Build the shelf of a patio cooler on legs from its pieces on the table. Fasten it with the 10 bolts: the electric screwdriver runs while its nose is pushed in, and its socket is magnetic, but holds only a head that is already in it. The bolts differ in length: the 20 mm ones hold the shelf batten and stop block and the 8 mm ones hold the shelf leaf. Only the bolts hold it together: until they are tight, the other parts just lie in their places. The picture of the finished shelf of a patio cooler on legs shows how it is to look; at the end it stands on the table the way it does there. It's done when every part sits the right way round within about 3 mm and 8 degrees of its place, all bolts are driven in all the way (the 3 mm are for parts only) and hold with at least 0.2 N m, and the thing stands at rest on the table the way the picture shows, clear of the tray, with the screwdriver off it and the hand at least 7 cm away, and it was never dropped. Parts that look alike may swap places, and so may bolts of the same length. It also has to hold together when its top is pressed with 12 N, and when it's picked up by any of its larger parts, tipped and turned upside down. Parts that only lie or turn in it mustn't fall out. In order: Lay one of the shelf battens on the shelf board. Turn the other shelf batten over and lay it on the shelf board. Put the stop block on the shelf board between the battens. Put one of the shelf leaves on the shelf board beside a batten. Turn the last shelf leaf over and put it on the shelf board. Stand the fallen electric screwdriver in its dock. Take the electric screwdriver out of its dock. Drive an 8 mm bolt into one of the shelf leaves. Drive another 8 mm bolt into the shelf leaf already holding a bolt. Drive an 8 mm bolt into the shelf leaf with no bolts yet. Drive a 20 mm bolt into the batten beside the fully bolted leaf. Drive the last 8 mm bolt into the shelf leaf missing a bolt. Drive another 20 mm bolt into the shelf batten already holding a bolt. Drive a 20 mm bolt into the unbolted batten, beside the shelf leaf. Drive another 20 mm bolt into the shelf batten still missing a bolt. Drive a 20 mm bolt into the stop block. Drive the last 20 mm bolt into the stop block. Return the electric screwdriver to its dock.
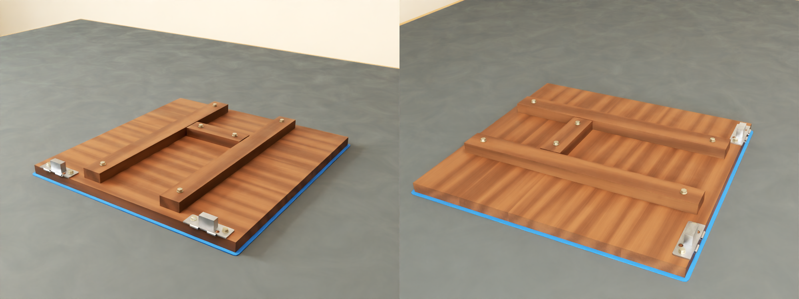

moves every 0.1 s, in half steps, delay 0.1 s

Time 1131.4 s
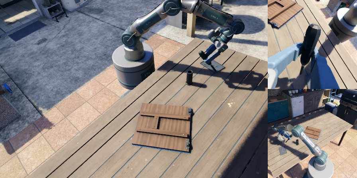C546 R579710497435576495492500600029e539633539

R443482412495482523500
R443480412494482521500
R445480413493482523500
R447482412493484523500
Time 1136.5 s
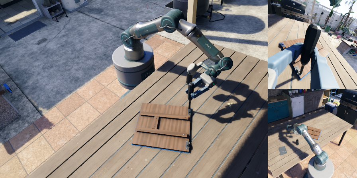C546 R543712433415530456453499588029e534645515

hold
hold
hold
hold
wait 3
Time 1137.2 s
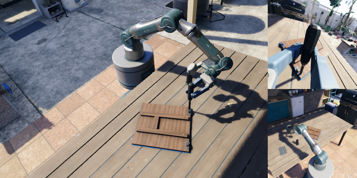C546 R543712432415530456453499588029e534645515

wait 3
R498500501
R498506501
R500510500
hold
hold
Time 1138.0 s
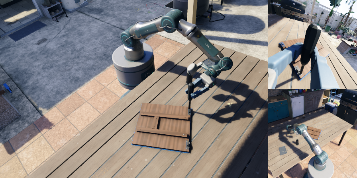C546 R543712433415530456453499588029e534646515

R498506501
hold
R498506501
R498506501
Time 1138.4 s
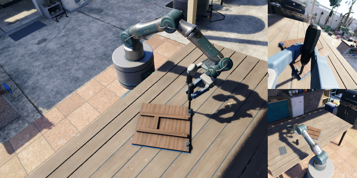C546 R543713433415530456453499588029e534646515

hold
R498506501
R498506501
hold
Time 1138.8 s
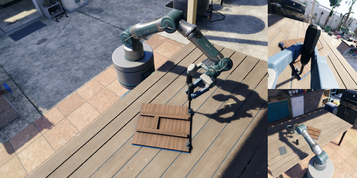C546 R543713433415530456453499588029e534646515

hold
R498506501
hold
R498508501
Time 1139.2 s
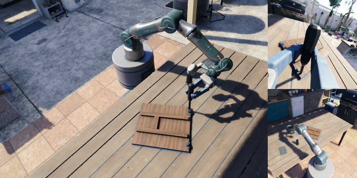C546 R543713433415530456453499588029e534647515

hold
hold
hold
hold
